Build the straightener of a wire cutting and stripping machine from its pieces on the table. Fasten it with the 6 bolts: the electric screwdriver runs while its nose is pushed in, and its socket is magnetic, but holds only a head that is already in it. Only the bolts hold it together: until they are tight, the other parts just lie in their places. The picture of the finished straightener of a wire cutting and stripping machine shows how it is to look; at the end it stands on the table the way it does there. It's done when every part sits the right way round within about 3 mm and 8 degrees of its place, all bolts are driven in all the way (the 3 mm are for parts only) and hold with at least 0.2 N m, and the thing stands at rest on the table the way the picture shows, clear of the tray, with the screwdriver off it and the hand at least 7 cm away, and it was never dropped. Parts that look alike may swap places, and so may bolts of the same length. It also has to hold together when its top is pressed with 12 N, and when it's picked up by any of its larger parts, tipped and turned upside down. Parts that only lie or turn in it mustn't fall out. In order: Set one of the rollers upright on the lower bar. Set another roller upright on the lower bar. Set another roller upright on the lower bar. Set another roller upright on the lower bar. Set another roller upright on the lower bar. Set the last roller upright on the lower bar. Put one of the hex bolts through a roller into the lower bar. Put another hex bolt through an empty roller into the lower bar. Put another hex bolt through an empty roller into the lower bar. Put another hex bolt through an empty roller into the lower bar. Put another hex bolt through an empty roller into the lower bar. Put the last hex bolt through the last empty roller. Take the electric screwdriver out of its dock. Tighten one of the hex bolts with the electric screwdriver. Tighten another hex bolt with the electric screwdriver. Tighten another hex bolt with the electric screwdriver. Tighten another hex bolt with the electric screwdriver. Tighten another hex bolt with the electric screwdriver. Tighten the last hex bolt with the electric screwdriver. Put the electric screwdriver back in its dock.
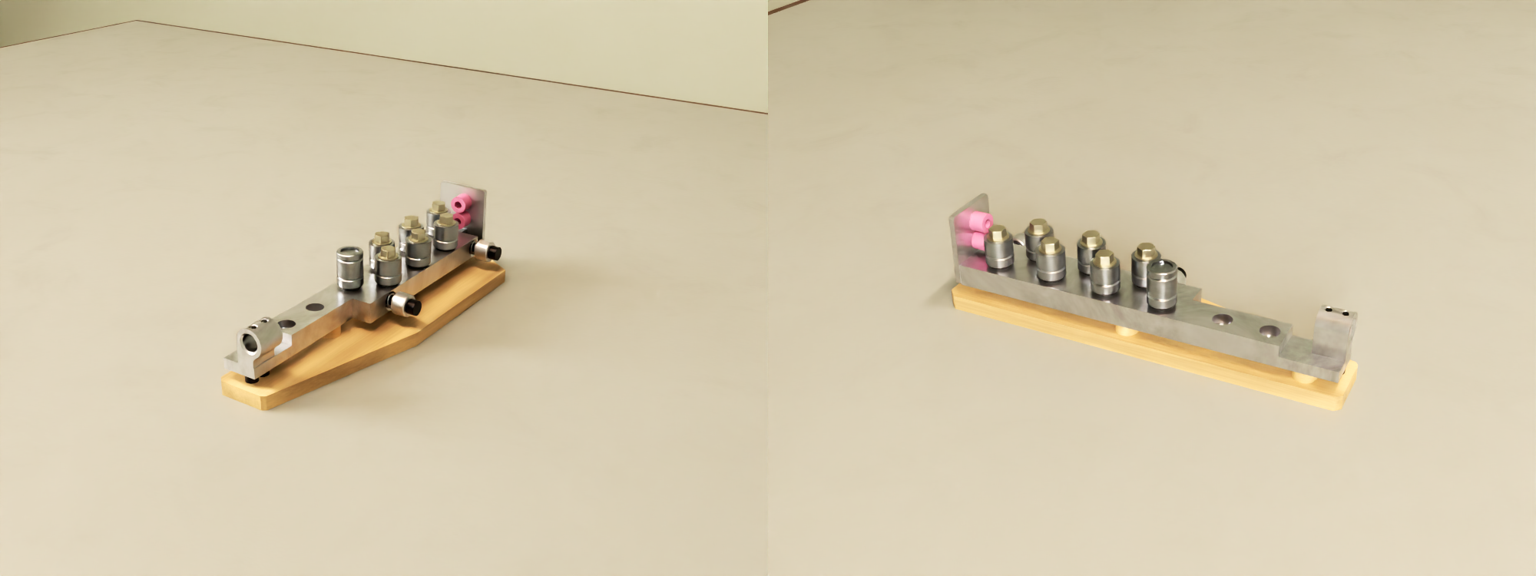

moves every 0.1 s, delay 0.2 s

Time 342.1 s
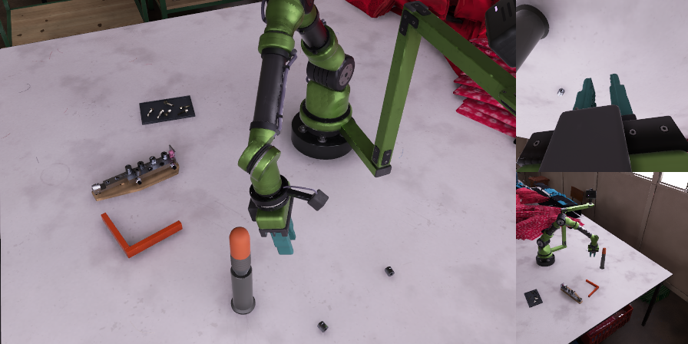C545 R513693395521598495524499597024e515597463

R523513458506526512500e524530459
R520513459507525511500e516540459
R515512463507523509500e512545461
R511512471506518507500e510544468
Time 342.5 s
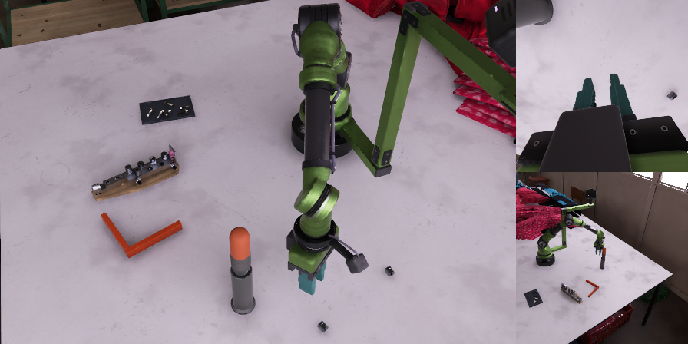C545 R523698376502600500560499580024e526606446

R506512481504513505500
R503513489502507502500
R501512495e498514494
R500509498
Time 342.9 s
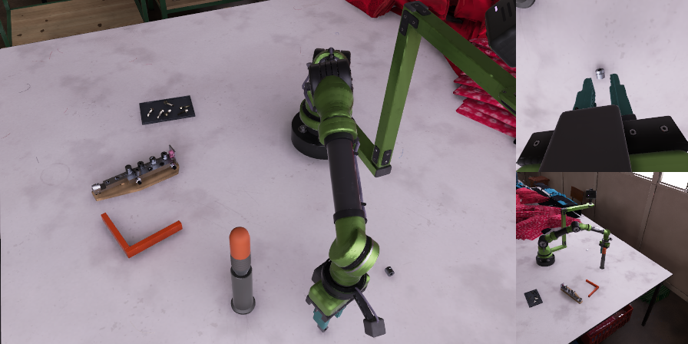C545 R528703363493599510580500560024e531625432

R500505499
R501502500500500500500
hold
hold
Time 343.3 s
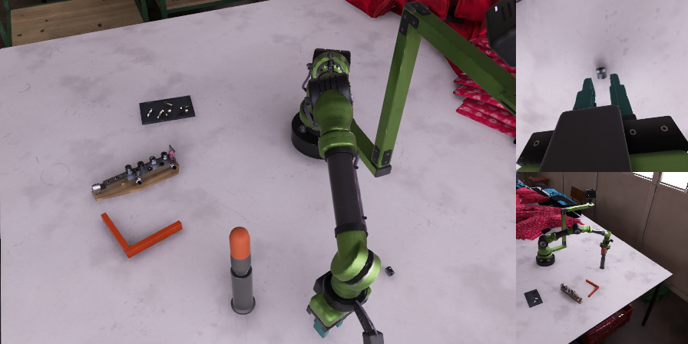C545 R528707362493599511581500558024e531629430

hold
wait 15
R500502500e496502500
R500505500
R499509501
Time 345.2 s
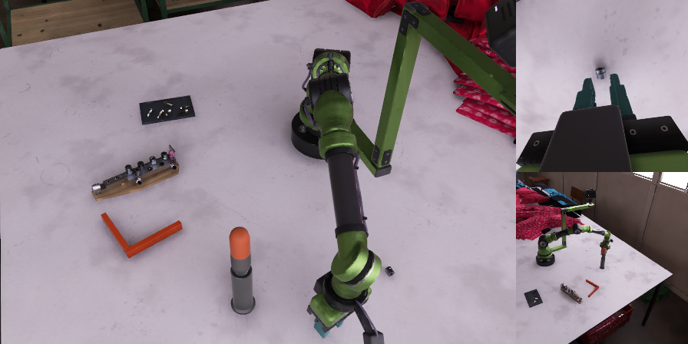C545 R528707362493599511581500558024e531629430

R499511501e495505499
R499510501
R499507500
R500505500
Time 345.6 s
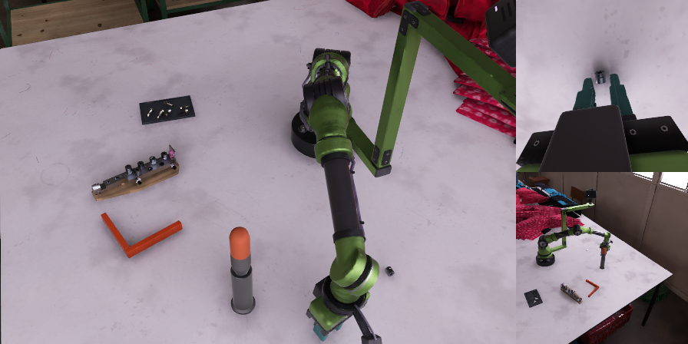C545 R528711362493599511581499558024e529630430

hold
hold
R500500500500500501497
hold
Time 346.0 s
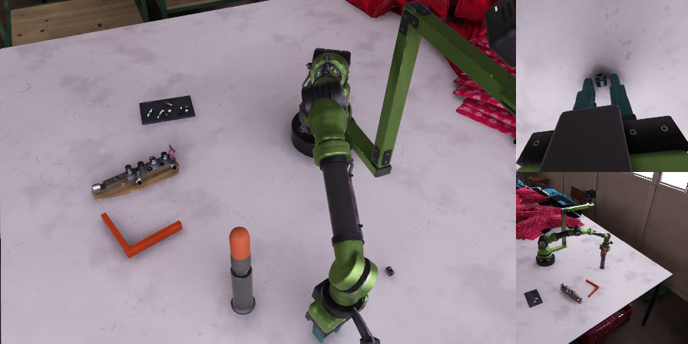C545 R528713362493599511581499558024e528631429

R500499500500500500500
hold
R500500500
R500500500500500500497
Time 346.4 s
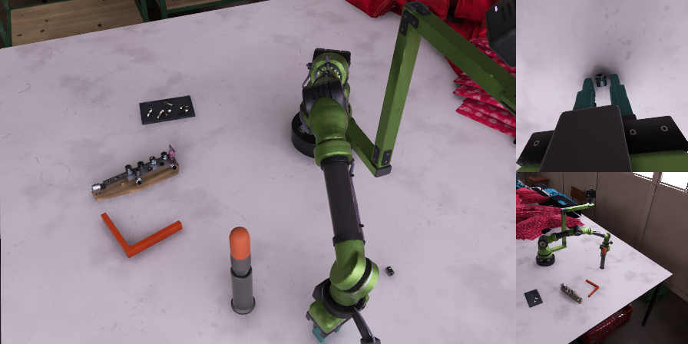C545 R528713362492599511581500558021e528631429

hold
R500500500500500500497
hold
R500500500500500500497
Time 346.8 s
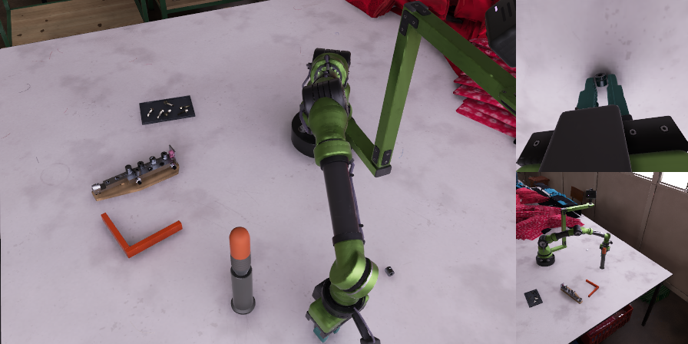C545 R528713362492599511581500558015e528631429

hold
R500500500500500500497
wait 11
R500498500
R500496500
R500490499
R501484500
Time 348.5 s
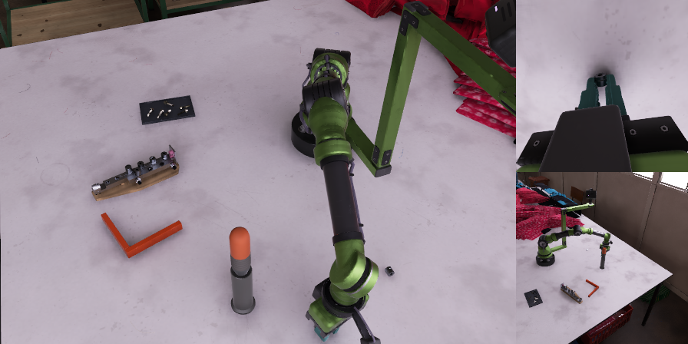C545 R528712362492599511581500558014e528631429

R499482504499497499500
R497483510498494498500
R493485519496489496500e479467522
R490486528494483494500
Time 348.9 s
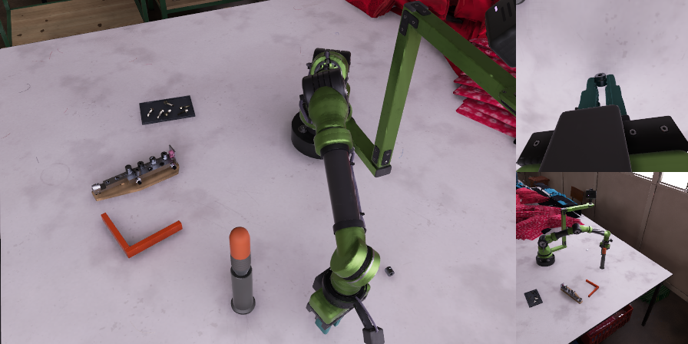C545 R528706364493599510579500561014e528627431

R485486535493479492500
R481487540493477490500
R477488542494475489500
R475488542495475489500e465482545
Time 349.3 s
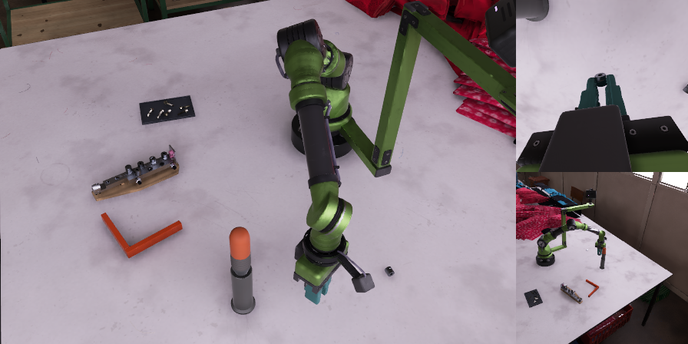C545 R523699376501600499561500579014e518611445

R474489542496475488500
R472491542497475487500
R472492543498475487500
R473492545500475486500
